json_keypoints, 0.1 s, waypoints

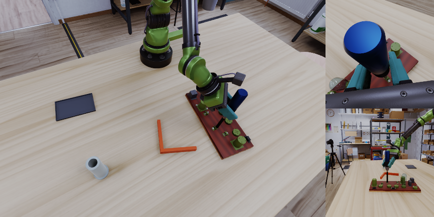R 496 -2 146, 54 53 -65, 69 -72 -1, 37. Camera 622 -380 588, -45 34 -83, 52 85 7
{"arm": {"points": [431.2, -66.1, 224.7, 476.4, 18.0, 146.7, 515.7, -22.8, 146.1]}}

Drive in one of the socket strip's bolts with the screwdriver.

{"arm": {"points": [431.8, -65.0, 221.9, 489.9, 6.7, 144.5, 504.3, -8.1, 144.3]}}
